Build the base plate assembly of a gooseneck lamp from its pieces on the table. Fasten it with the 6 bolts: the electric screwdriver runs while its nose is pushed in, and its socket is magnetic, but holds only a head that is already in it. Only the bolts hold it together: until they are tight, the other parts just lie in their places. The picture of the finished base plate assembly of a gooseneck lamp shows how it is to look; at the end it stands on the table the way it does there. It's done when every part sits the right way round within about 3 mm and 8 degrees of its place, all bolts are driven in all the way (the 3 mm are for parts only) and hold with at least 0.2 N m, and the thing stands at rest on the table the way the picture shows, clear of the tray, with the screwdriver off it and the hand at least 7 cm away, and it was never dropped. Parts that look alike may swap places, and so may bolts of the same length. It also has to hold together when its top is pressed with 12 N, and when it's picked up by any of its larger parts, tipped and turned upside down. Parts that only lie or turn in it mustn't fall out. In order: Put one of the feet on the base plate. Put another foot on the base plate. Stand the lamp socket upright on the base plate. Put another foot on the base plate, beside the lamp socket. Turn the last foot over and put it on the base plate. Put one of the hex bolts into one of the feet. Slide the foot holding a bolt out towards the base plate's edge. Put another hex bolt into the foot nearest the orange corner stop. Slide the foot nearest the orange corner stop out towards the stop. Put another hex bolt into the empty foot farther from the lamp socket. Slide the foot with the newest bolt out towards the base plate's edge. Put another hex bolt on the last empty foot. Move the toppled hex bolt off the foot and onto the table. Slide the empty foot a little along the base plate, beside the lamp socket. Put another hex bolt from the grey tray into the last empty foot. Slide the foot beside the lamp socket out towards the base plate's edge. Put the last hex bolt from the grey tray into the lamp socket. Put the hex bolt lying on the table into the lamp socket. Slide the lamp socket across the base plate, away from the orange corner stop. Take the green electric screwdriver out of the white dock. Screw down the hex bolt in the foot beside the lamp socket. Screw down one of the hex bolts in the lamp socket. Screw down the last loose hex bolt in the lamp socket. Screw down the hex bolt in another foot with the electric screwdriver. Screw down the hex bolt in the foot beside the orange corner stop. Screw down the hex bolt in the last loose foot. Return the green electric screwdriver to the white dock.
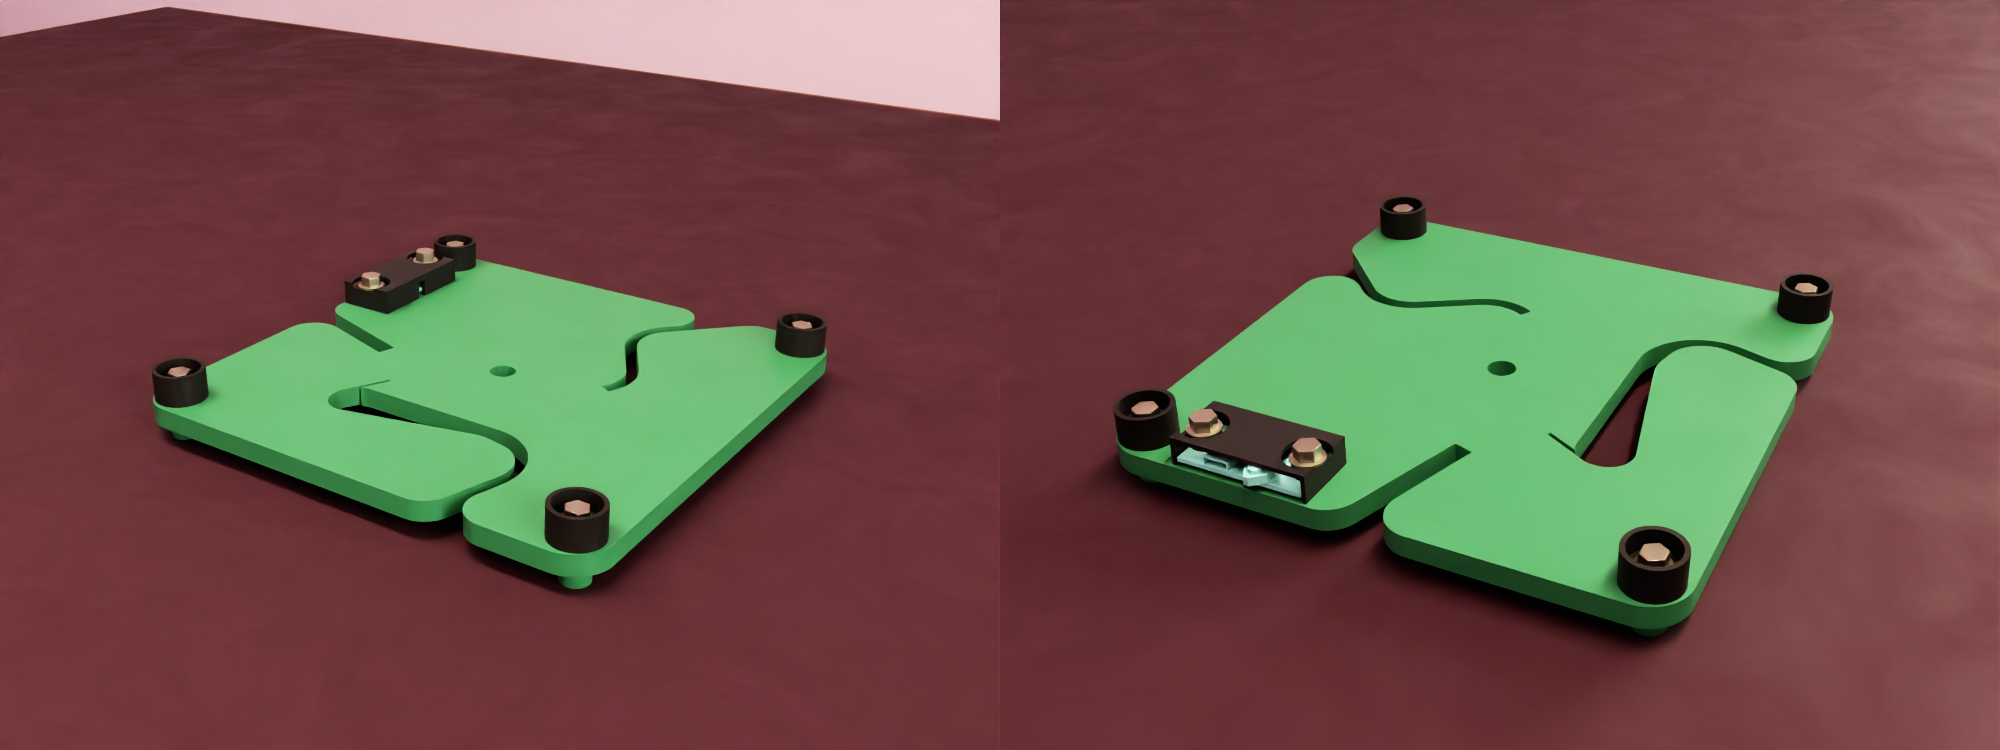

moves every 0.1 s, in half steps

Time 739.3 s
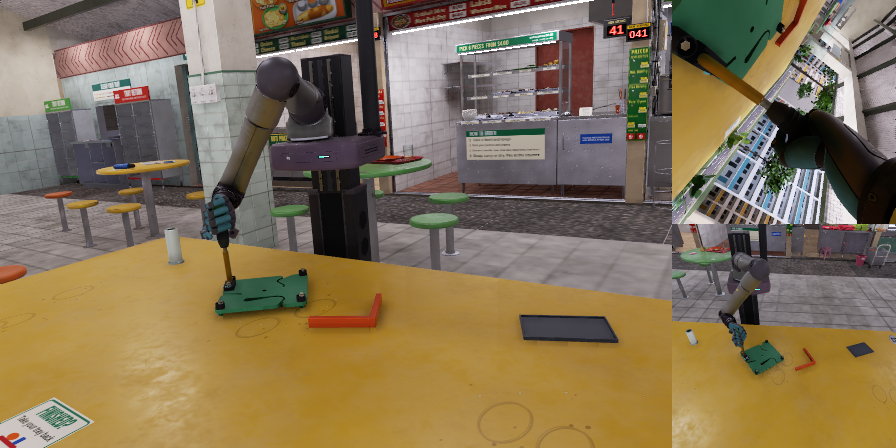C513 R414565543439512422579507439000t535564602i520539566m506539566r490536561l477535557e466484566

hold
Rl500506495
hold
R498506503
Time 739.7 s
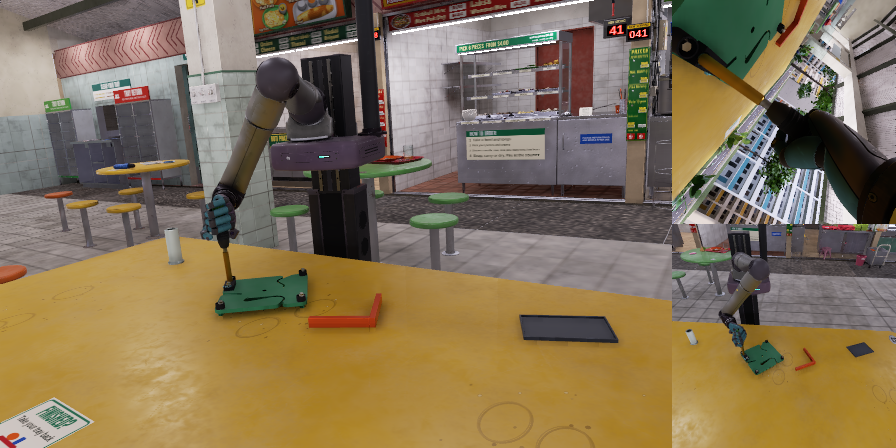C513 R414565543439512422579507439000t535564602i520539566m506539566r490536561l477535556e466485566

hold
hold
R499506504m499507493
R498506503
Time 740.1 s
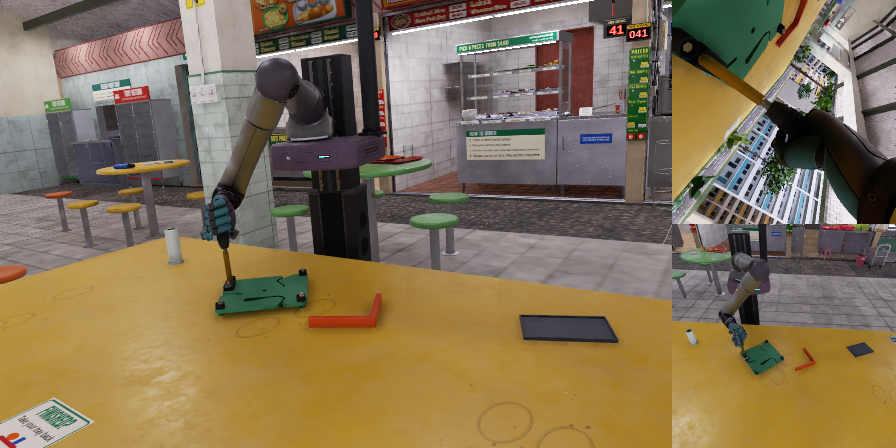C513 R414565543439512422579507439000t535564602i520539566m505539566r490536561l476535556e466485566

Ri501506492r499508491
hold
R499506504
Rl501506495
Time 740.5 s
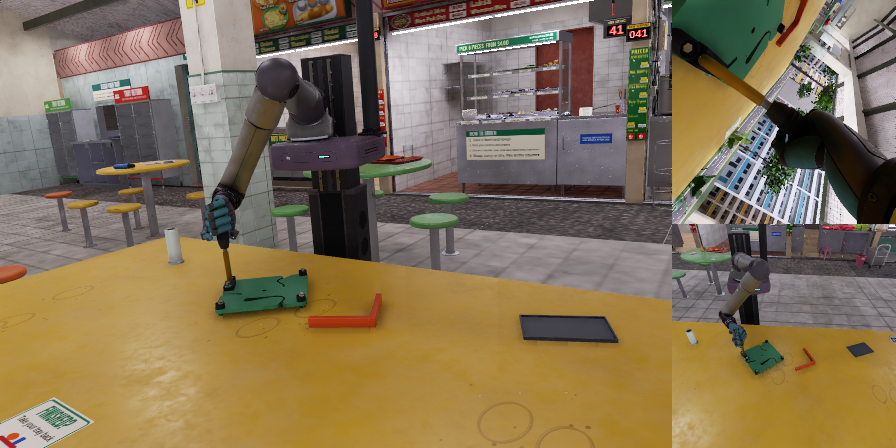C513 R414565543439513422579507439000t535564602i520539566m505539566r490535561l476535556e466485566

Rm500507492
hold
hold
Rl502506495
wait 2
Rm500507493e479496505
hold
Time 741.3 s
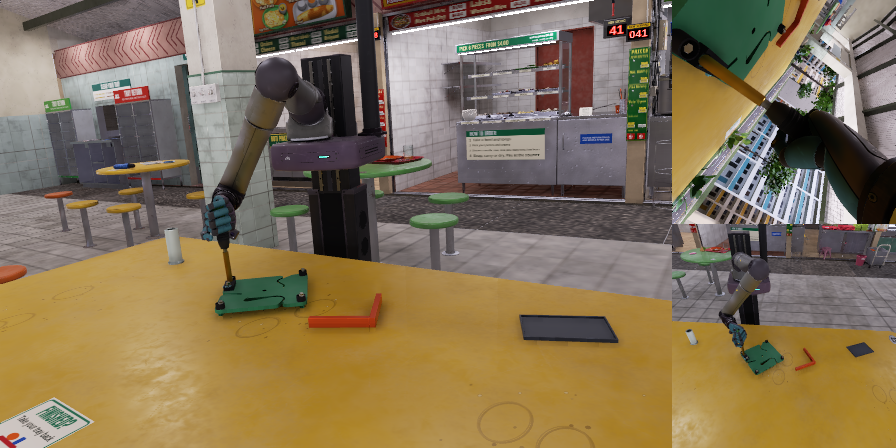C513 R414565543439512422579507439000t535564602i520539566m505538565r490535561l477535556e465485566

hold
hold
hold
hold
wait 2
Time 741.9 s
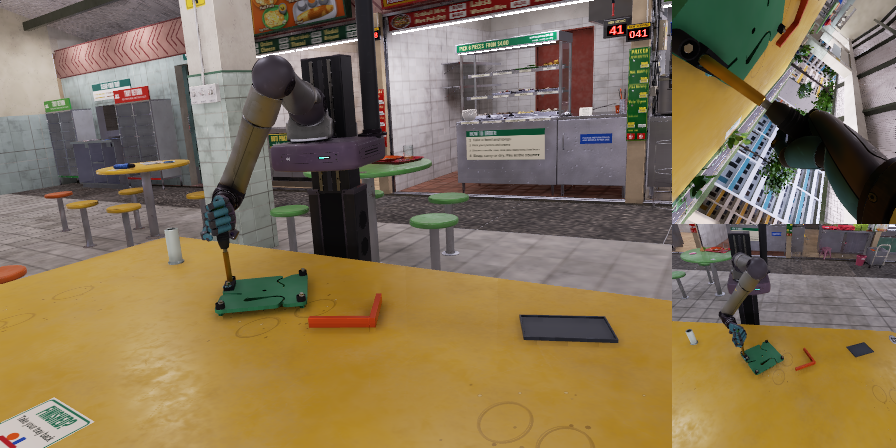C513 R414565543439513422579507439000t535564602i520539566m506538565r490535561l477535556e464483567

hold
hold
hold
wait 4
Rm500508494
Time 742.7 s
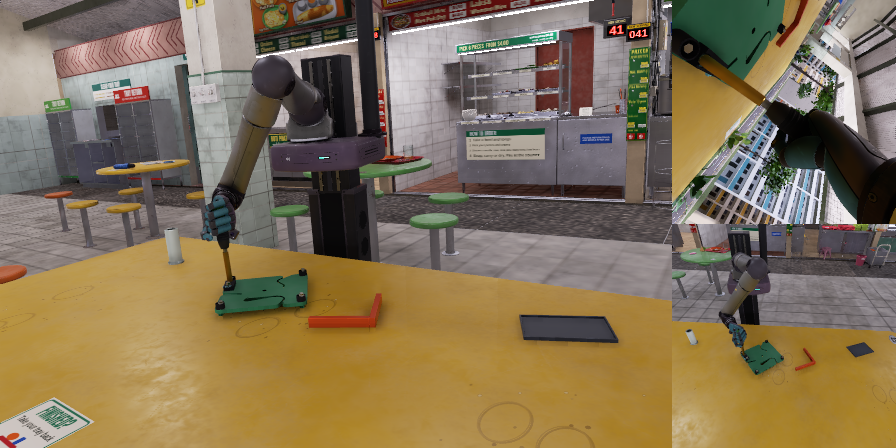C513 R414565543439513422579507439000t535564602i520539566m506539566r490535561l477535556e463483567

hold
hold
Rl501507496
hold
hold
hold
Rm499507493
hold
hold
Rl501506495
Ri500506493
hold
hold
hold
hold
Rm500507492
hold
hold
hold
Rm500507493
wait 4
Ri501506493
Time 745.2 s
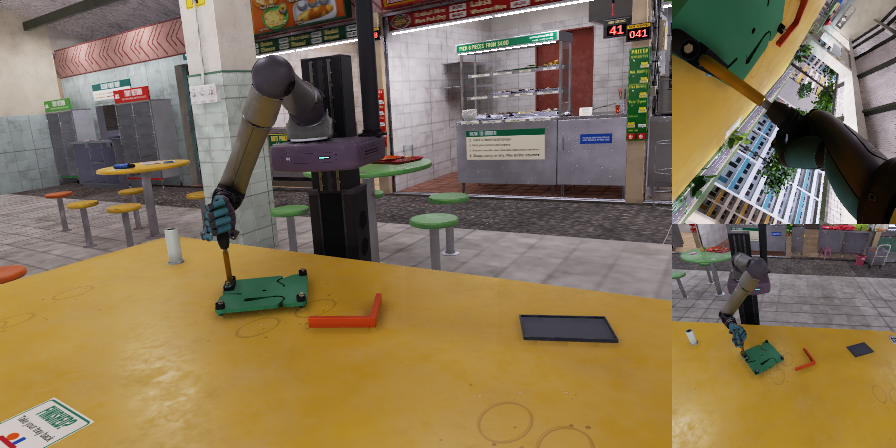C513 R414565543439513422579507439000t535564602i520539566m505539566r490535561l477535556e463483567

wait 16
Ri501506492
hold
hold
hold
hold
hold
Rm500508494
hold
hold
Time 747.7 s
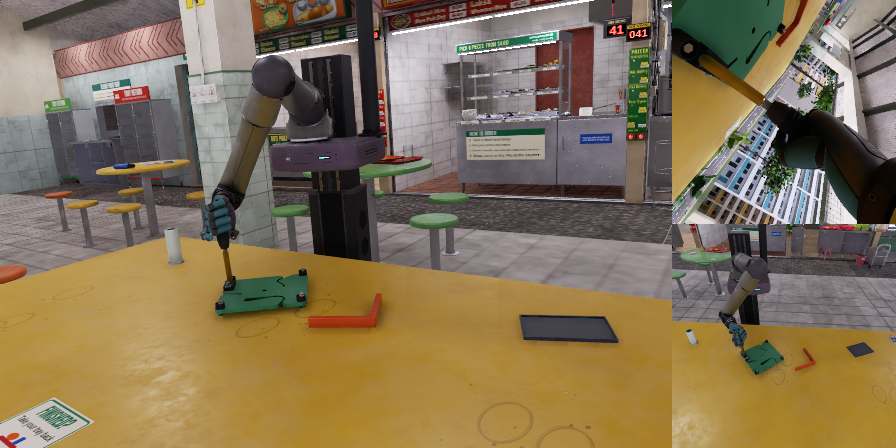C513 R414565543439512422579507439000t535564602i520539566m506539566r490535561l477535556e463483567

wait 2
Rm500507493
hold
Ri500506493
Rl500506495
R499502504
R499492504
R501484503
R499476502
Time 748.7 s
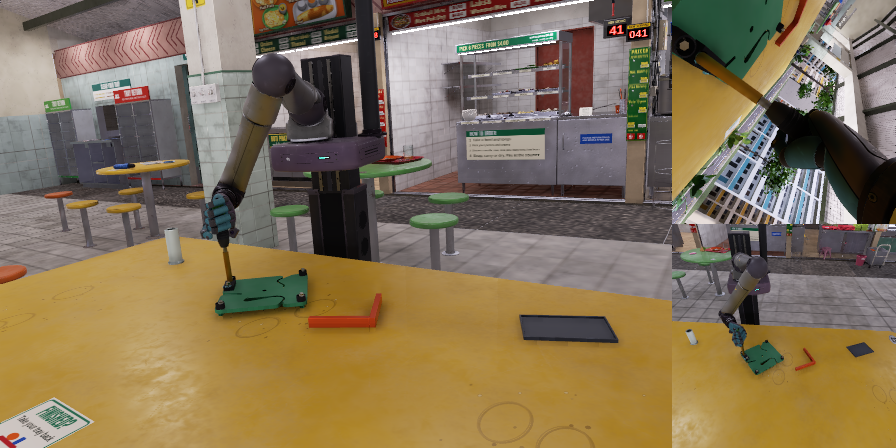C513 R414564543439512422579507439000t535564602i520539566m506539566r490535561l476535556e464482567

R499468497l501506495
R500454493
R503454481
R505466460
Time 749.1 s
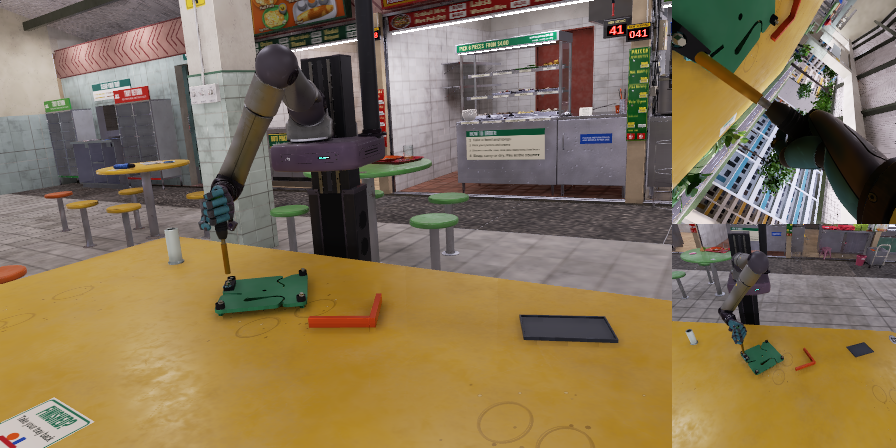C513 R414558541439511422579508439000t535564602i520539566m506539566r490535561l477535556e466477568

R505480450
R504496455m499507493
R503504471l502507495
R503504485
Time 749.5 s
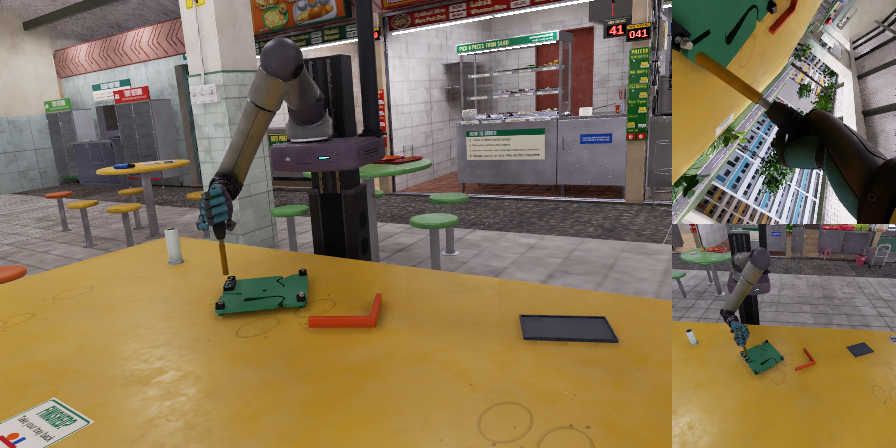C513 R414557534439511422579508439000t535564602i520539566m505539566r490535561l477535556e469474568

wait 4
Rl501506495
hold
Ri501506493
hold
hold
hold
Rm500507492
hold
hold
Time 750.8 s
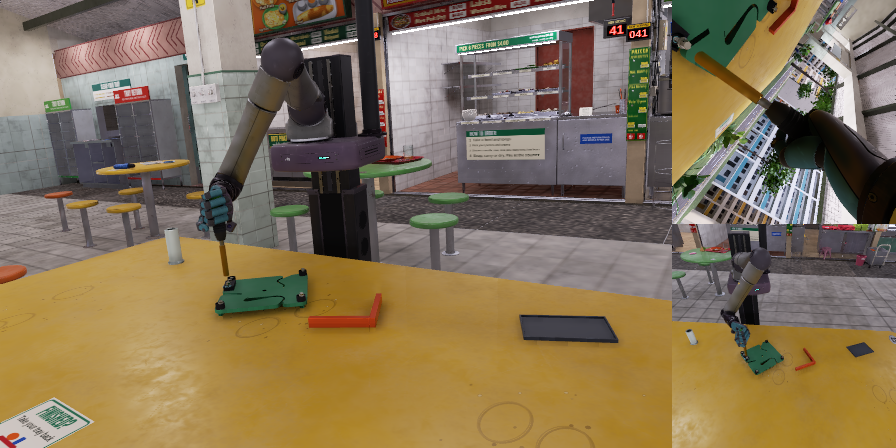C513 R415557533439511422579508439000t535564602i520539566m506538565r490535561l477535556e469474568

hold
Rm500507493
Rl500506495
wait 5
Rl501507496
hold
hold
hold
R501502503
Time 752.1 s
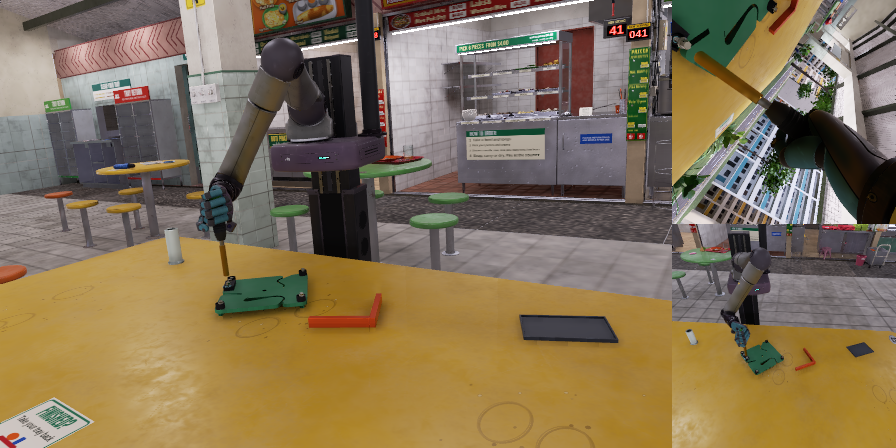C513 R415557533439511422579508439000t535564602i520539566m506539566r490535561l477535556e469474568

R502508504
R504514505498500499500l501506495
R504516505496500499500
R504514505
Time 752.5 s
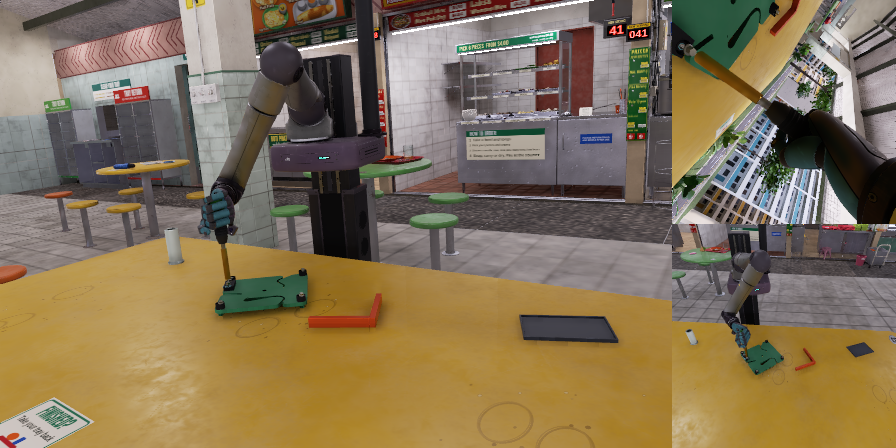C513 R415560533439510422579507439000t535564602i520539566m506538566r490535561l477535556e469476568

hold
R501506506
R499504504
R498504503
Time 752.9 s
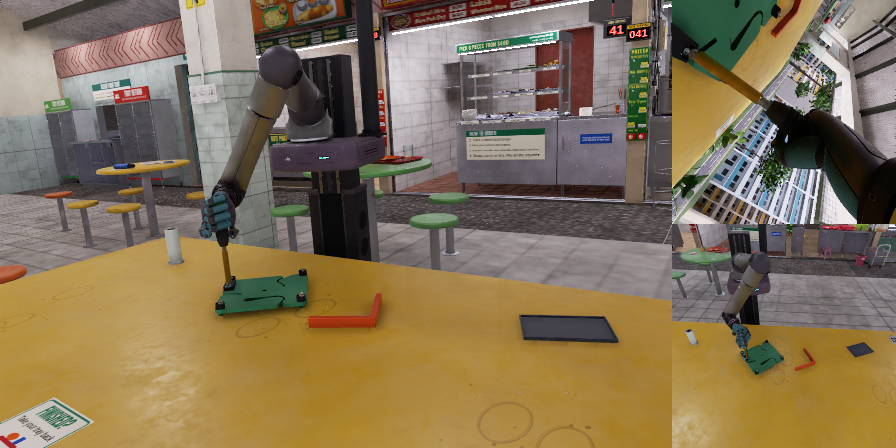C513 R416561534439509422579506439000t535564602i520539566m506538566r490535561l477535556e468478567

R497504501m499508494
R494504501i500506493
R494504501
R493504503
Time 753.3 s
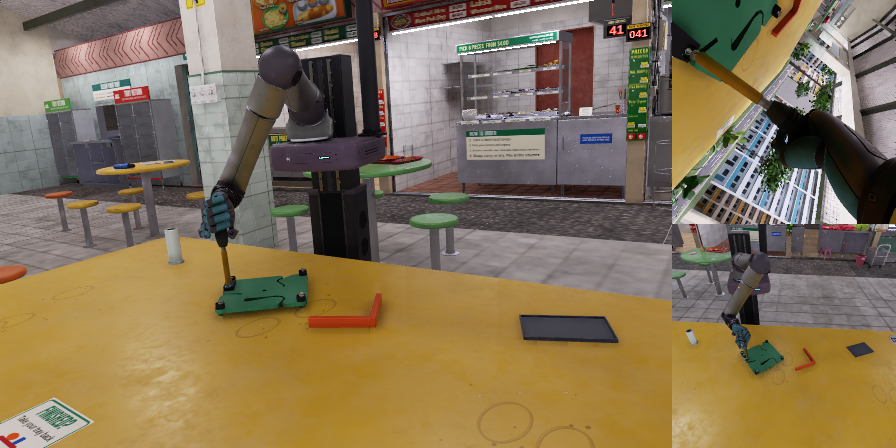C513 R415561533439510422579506439000t535564602i520539566m505539566r490535561l477535556e468478567

R493504503
R493506503m500507493
R496506502
R496506502
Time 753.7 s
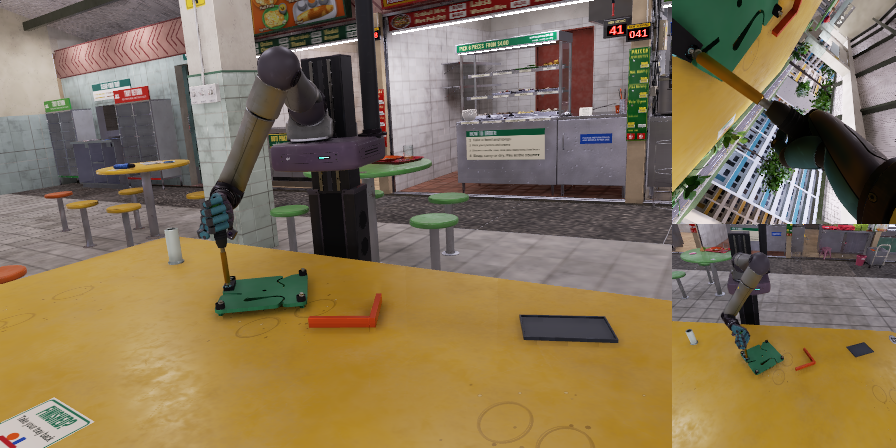C513 R414562533439511422579506439000t535564602i520539566m505539566r490535561l477535556e467479567

R496508502
hold
R496506502
hold
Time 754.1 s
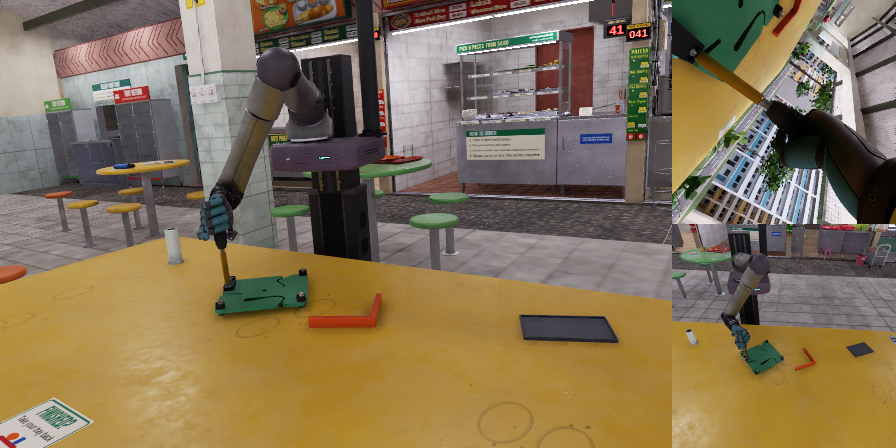C513 R414563533439511422579505439000t535564602i520539566m505539566r490535561l477535556e467479567

R498506503l502506495
hold
R498506503
R498506503
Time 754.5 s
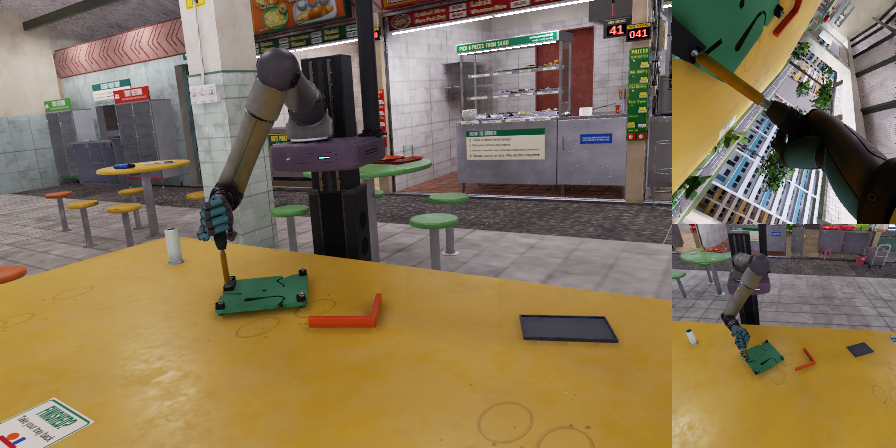C513 R414563533439511422579505439000t535564602i520539566m505539566r490535561l477535556e467480567

hold
hold
hold
Ri501506492m500507492
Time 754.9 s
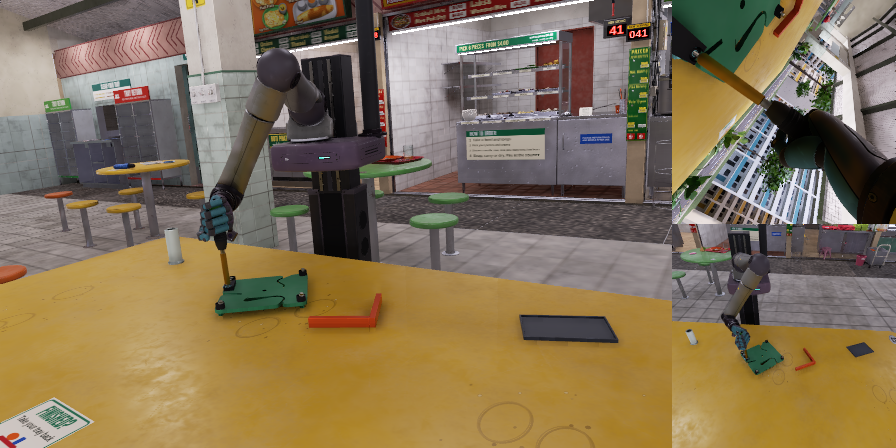C513 R414563533439511422579505439000t535564602i520539566m505539566r490535561l477535556e467480567

hold
Rl501506495
hold
hold
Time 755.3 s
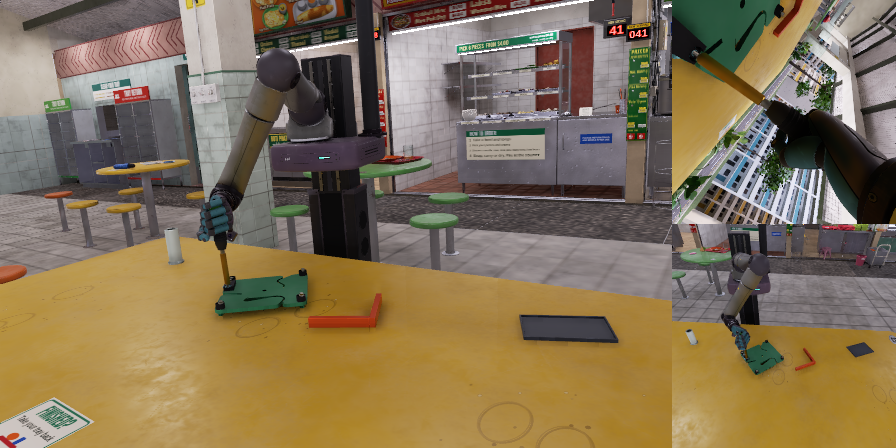C513 R414563533439511422579505439000t535564602i520539566m505539566r490535561l477535556e467480567

hold
hold
hold
hold
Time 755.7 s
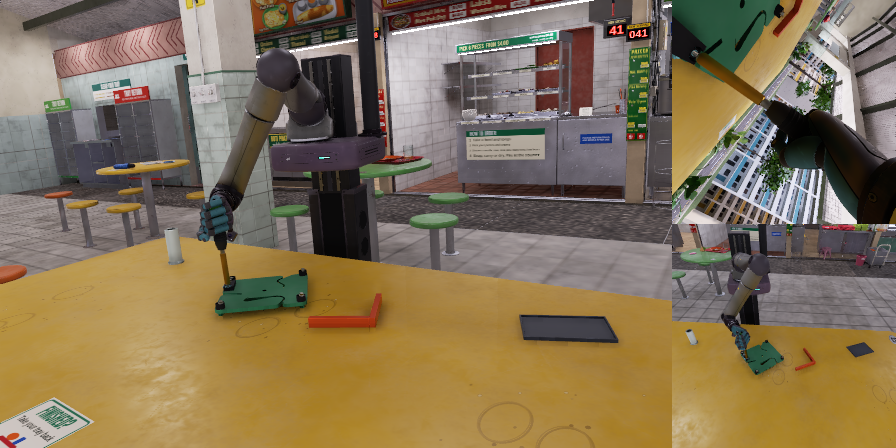C513 R414563533438511422579505439000t535564602i520539566m505539566r490535561l477535556e467480567

Rm500507493
hold
Ri501506493
R497506505
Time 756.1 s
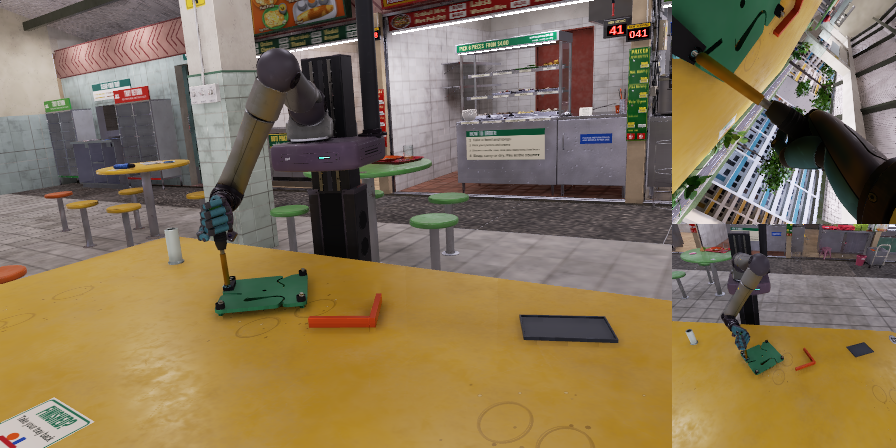C513 R414563533438511422579505439000t535564602i520539566m506539566r490535561l477535556e467480567

hold
hold
R498506503
hold
